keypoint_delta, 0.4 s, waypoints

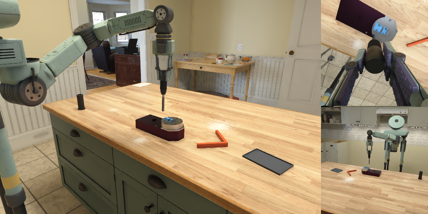R 12 176 947, -1 100 0, 96 1 -28, 29. Base. Camera 1222, 0 32 95, 100 1 0

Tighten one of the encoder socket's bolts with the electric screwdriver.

R525515480530500493473499509 B500500500
